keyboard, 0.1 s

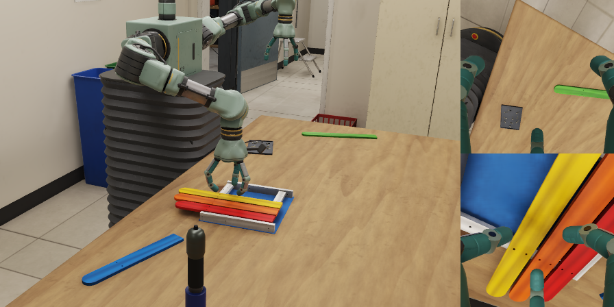R 14 601 1386, 0 100 -2, -32 -2 -95, 64, tips 0 -39 142, 35 20 142, -35 20 142. L 232 376 2251, 0 100 1, 83 0 56, 132, tips 0 74 148, 64 -37 149, -64 -37 149. Base. Camera 1421, 1 34 94, 100 -2 0

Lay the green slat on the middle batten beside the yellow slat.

R> a5 r15 w3 e1 x1 L> d13 f9 s9 q3 x46 thumb 0 -6 0 index -8 4 -1 middle 8 4 -1
